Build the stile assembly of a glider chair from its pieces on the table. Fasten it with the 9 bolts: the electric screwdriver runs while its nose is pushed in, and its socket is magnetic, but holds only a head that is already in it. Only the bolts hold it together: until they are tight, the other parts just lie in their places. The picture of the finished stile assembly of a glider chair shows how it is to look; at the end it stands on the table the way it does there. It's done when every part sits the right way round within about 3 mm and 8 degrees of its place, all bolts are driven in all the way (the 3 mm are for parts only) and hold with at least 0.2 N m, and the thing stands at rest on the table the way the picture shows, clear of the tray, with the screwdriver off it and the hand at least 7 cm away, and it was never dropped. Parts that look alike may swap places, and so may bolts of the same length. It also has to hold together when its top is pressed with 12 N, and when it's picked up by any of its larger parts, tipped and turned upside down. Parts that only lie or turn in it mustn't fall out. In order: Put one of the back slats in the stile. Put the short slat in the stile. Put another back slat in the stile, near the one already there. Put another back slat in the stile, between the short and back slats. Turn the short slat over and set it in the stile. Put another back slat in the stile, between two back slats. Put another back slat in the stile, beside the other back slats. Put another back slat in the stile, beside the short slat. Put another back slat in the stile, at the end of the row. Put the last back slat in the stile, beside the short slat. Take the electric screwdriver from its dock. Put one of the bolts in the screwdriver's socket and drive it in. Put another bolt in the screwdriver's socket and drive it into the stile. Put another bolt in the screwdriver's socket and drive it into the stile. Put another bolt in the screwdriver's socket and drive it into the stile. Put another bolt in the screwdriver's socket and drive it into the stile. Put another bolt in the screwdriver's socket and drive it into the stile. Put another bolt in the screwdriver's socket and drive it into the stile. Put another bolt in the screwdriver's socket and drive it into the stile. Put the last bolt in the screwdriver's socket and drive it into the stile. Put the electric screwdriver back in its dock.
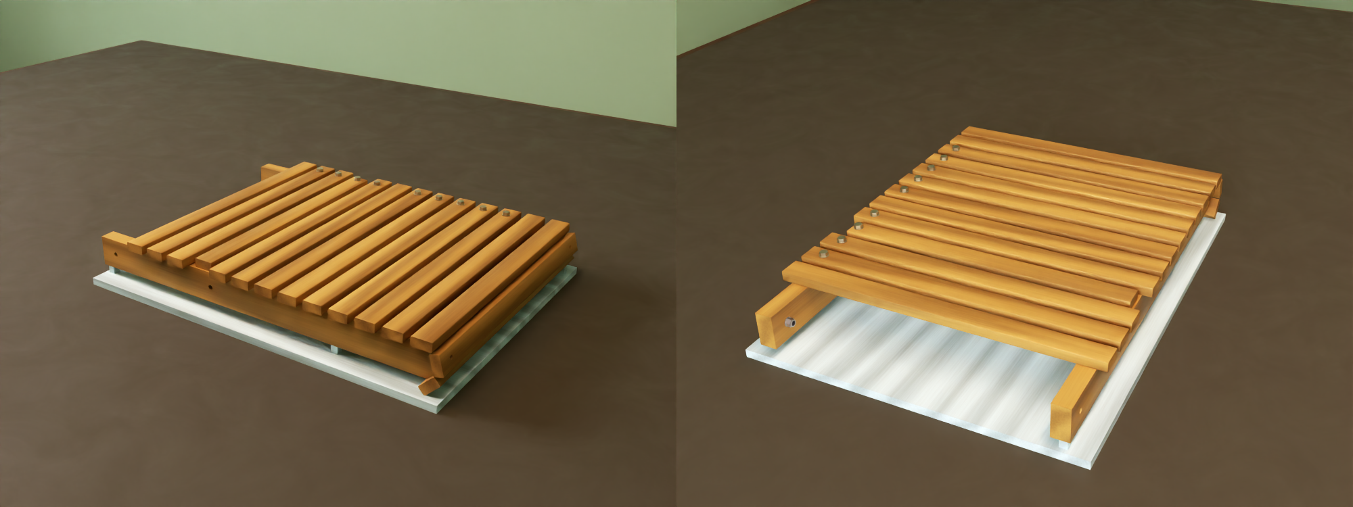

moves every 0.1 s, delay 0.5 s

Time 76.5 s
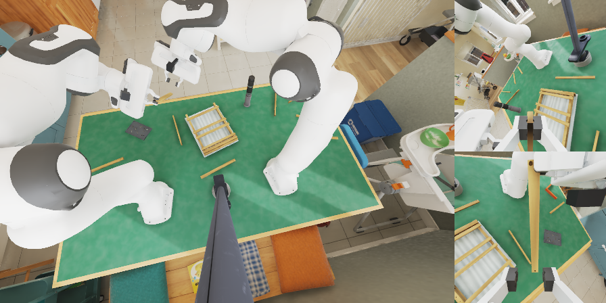C569 R437632382456570444410464526030e548566335 L432622351590536476457569442006e412558258

hold
hold
hold
hold
hold
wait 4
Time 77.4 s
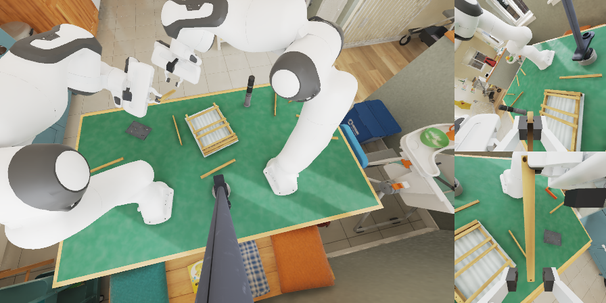C569 R437632382456570445410464526030e548566335 L434621352591535476458572444006e412558258

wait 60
R499502498500500500495
R496506495
R493510492500499501500
R491513490
R492513490
R494510491
R496508494
R496506495
R497505497
hold
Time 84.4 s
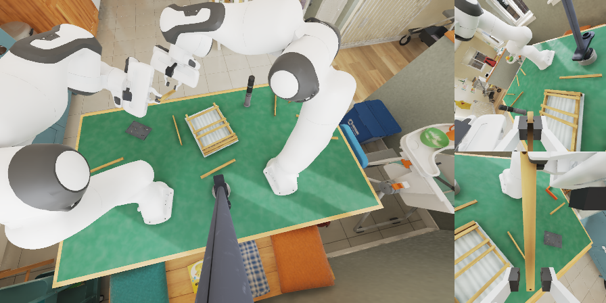C569 R434636379456570444410464526025e546567335 L434621352591535476458572444006e412558258

hold
R500499500501500500475
hold
hold
hold
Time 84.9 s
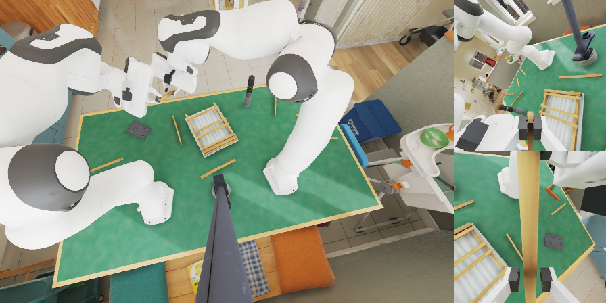C569 R432640376456570444410464526025e545568335 L433621352591535476458572444006e412558258

hold
hold
hold
hold
hold
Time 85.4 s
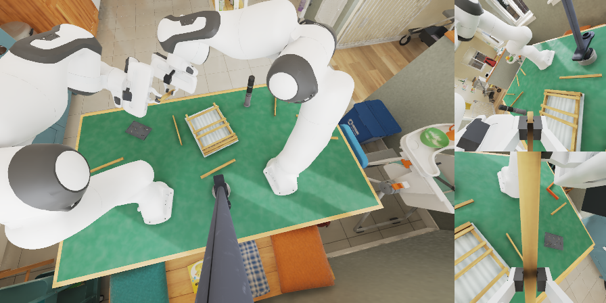C569 R432640376456570445410463525014e546567334 L433621352591535476458572444006e412558258

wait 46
L500500500500500500516
hold
hold
hold
hold
hold
L498499501
L491496503
L483494505
L476493506499500501500
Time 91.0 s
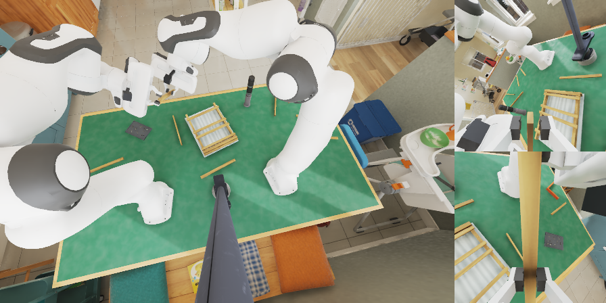C569 R432640376456571445410463525014e546567334 L433621352591535476458572444022e412558258

L471497507497500502540
L466506508494499505540
R501502500 L461516509491497508540
R504506501500502497500 L457522509489497511532
R508512503501504494500 L453526509488496512500
R513519504502507491500 L452528509487496513500
